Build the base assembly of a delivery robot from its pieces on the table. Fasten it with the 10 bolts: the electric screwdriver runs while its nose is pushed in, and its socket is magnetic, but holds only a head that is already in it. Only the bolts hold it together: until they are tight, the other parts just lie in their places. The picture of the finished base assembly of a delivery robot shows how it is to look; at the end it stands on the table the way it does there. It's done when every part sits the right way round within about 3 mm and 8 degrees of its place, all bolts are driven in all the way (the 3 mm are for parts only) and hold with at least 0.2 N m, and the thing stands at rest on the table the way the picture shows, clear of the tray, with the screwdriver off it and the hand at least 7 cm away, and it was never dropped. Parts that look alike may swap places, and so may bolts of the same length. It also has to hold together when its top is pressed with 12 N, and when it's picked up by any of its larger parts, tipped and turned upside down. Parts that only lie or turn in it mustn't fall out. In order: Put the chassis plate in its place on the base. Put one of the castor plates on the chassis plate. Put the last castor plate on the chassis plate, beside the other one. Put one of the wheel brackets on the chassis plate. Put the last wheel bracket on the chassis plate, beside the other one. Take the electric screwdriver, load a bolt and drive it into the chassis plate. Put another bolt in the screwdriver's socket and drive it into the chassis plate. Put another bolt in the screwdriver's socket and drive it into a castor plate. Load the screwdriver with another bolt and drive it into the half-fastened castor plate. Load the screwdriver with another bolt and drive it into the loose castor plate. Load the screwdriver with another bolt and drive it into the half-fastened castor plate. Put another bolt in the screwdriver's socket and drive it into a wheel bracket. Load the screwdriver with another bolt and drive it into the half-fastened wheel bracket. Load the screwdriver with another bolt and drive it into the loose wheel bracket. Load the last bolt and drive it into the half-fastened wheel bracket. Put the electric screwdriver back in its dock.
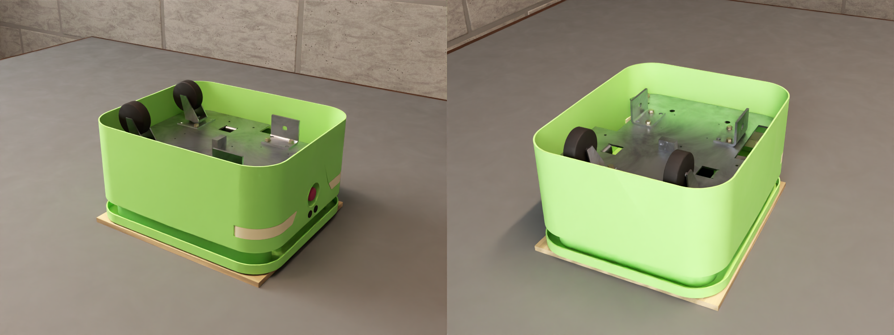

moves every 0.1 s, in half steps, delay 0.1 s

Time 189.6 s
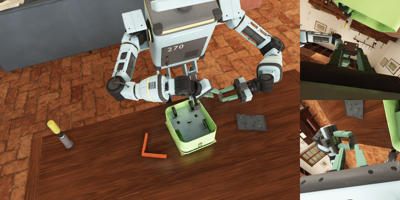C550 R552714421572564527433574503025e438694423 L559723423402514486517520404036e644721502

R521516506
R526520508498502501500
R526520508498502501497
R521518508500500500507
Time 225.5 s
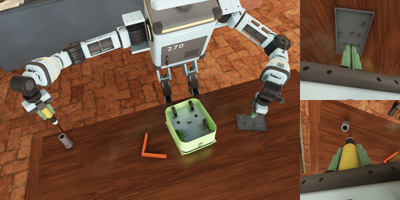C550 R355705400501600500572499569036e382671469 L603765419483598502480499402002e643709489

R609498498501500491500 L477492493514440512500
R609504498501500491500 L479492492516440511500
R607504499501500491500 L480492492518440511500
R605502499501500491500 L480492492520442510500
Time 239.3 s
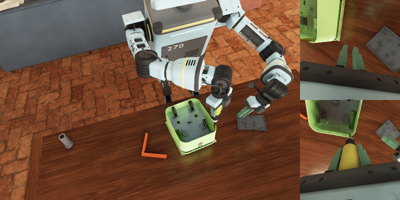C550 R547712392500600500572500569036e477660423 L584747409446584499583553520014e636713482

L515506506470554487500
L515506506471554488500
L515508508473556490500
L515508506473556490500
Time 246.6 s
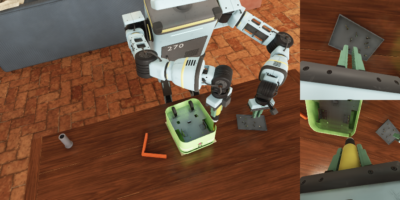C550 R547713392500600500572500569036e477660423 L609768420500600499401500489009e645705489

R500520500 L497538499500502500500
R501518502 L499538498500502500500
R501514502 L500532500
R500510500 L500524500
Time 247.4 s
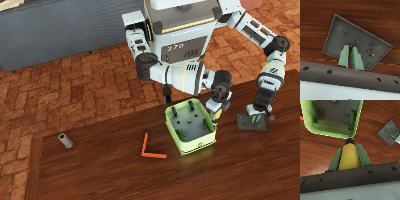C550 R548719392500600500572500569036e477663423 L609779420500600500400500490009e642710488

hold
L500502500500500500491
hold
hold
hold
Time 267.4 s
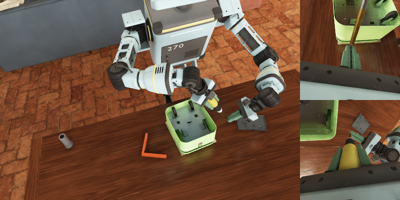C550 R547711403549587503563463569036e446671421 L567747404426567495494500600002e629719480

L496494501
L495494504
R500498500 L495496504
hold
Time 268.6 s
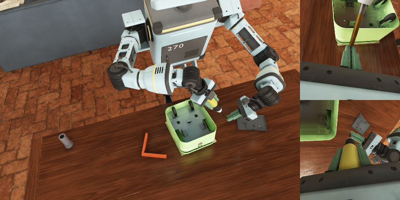C550 R547711403548588503563463568036e446670421 L566746404426568495494500600002e628719480

L496488499
L494490500
L494490500
hold
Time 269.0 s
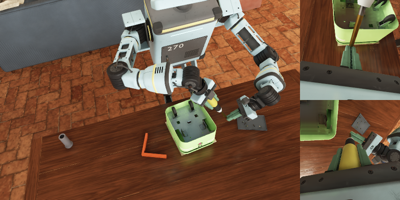C550 R547711403549587503563463569036e446670421 L566745404427568495493500600002e629718480

hold
L498496501
L500502500
L502504499
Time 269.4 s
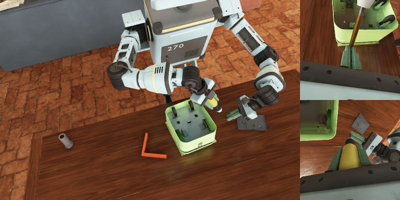C550 R547711403549587503562463569036e446670421 L566745404427568495494500600002e628718480

hold
hold
hold
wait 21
L498500501498500501514
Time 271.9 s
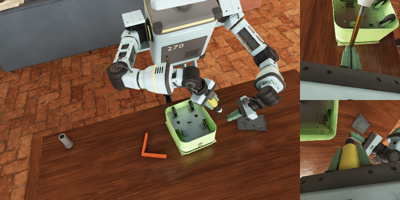C550 R547711403549587503563463569036e446670421 L566745404426567495494500600002e628719480

L498500501498500501512
hold
hold
R496490499 L507496502
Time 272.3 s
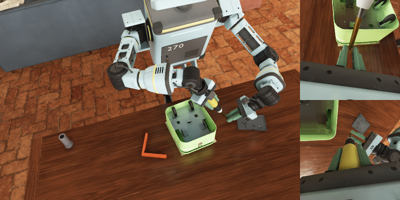C550 R547712403549587503563463569036e446671421 L566745404426567495494501600014e628719480

R484476501 L520486502
R465464507501500502500 L537484503496506495500
R440462522501500510500e458466512 L552496506484518484500
R421468536500500519500 L562510509474530473500e527472504
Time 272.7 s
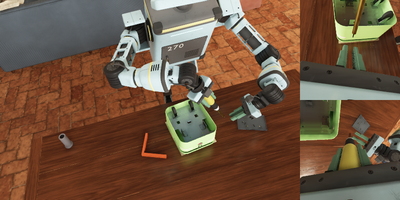C550 R542706404547588503563464568036e443669421 L572743405428569495497504600014e630717481

R408474547499500528500 L558520509470536466500
R402474549499500534500 L551524509471540463500
R400480549500500538500 L545528508474544464500
R400478547499500536500 L544524507476546466500
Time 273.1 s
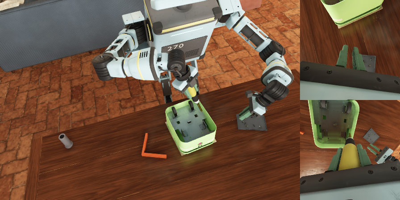C550 R521701413527596502570479569036e432660425 L584748407447585497529521593014e635712481

R399478550499500534500 L544524507480546464500
R402486549499502530500e457472529 L545524508482548464500
R414508545499502521500 L545522508484550465500
R433532534500500513500 L547522508488550464500
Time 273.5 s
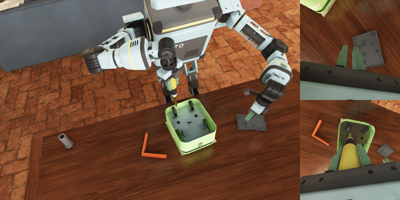C550 R500698423504600500573497569036e423653430 L594753408471596498566521572014e637708481

R462554519 L551528509493550465500
R487558506 L553530508496546468500
R498550501501500502500 L546542506498534475500
R502532499 L533548506499522485500
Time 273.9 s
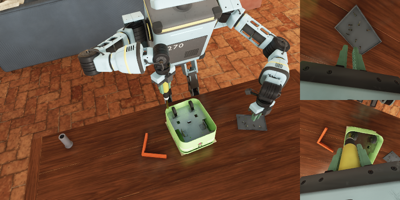C550 R493709427500600500573500569036e416658433 L605759410495600500590504543014e638706481

R501514502 L518544505500510494500
L507530502
R500498500 L500514500
hold
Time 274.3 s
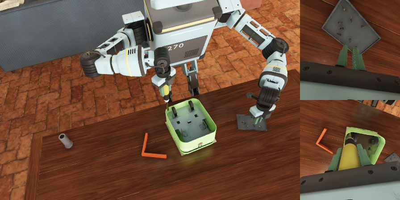C550 R493712427500600500573500569036e416660433 L608767411500600500593500537014e638708482

hold
hold
hold
hold
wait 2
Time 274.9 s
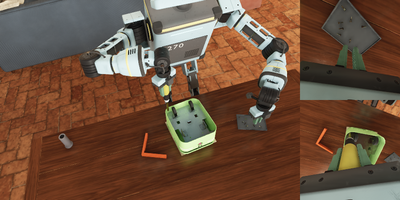C550 R493712427500600500573500569036e416660432 L608768411500600500593500537014e638708482

hold
hold
hold
hold
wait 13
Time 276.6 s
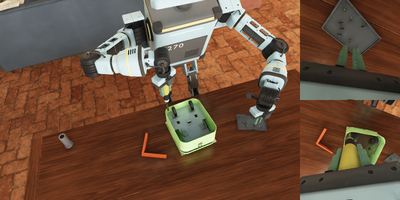C550 R493712427500600500573500569036e416660432 L608768411500600500593500537014e638708482

hold
hold
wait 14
R500502500 L500506500500498500497
R500512500 L499522503500492500507e502506499
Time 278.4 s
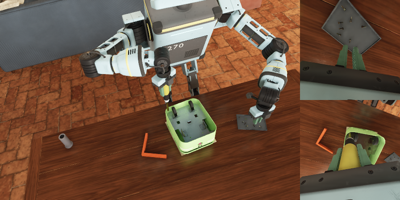C550 R493712427500600500573500569036e416660432 L608768411500600500593500537014e638708482

R499518498e499504498 L497534505500490500500
R501518497 L497536505500490500500e497514503
R502512499e502502499 L499528503500492500500
R502508499 L499520498
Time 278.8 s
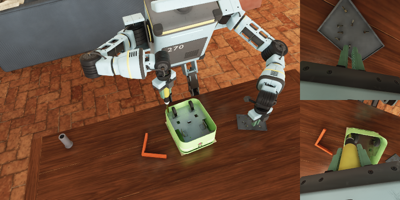C550 R493716426500600500573500569036e416661432 L608774412500600500590500543011e638712482

R498518501 L496532508
R499506498 L499508498
R500506500 L500504500
hold
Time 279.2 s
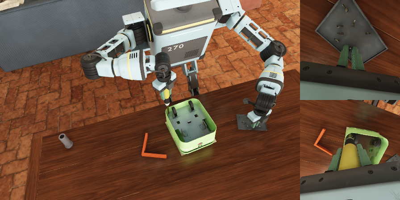C550 R493719426500600500573500569036e416663432 L607778412500600500590500544011e637712483

hold
L499500498500498500496
hold
L500500500
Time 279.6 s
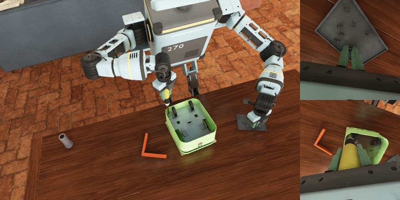C550 R493719426500600500573500569036e416663432 L607778412500600500589500545007e636712482

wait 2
L501500502
L502500506
L502500506
L501500502500500500503
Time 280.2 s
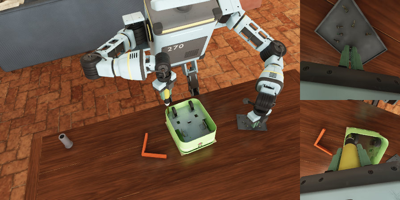C550 R493719426500600500573500569036e416663432 L608778413500600500589500545006e637713483

hold
hold
L501500497
L502500493
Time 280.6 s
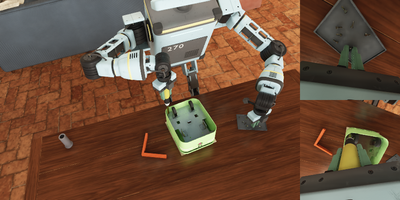C550 R493719426500600500573500569036e416663432 L608778413500600500589500545009e637713483

L503498491
L504498492
L503502495
L503504495
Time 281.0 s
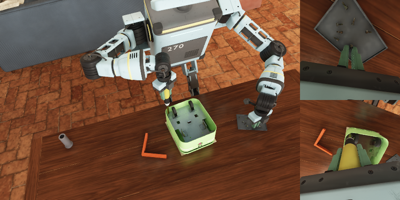C550 R493719426500600500573500569036e416663432 L608778411500600500589500545009e636712482

L501502497
hold
L500500500500502500491
hold
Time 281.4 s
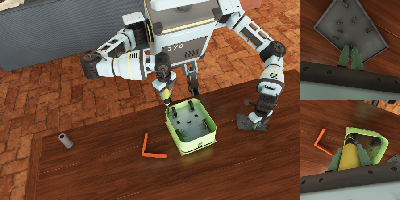C550 R493719426500600500573500569036e416663432 L609779411500600500589500545009e636712482

hold
hold
hold
hold
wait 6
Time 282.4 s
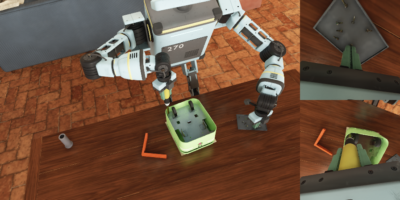C550 R493719426500600500573500569036e416663432 L609779411500600500590500544002e636712482

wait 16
R500502500
R500500500
hold
R503500503
R504500505
R503500503
hold
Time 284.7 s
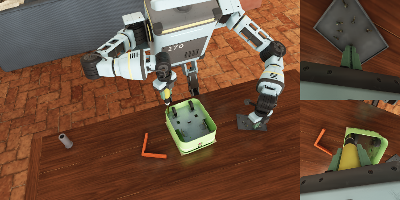C550 R493719427499600500573501569036e416663432 L609779411500600500590500544002e636712482

R499502498
R497504497
hold
hold
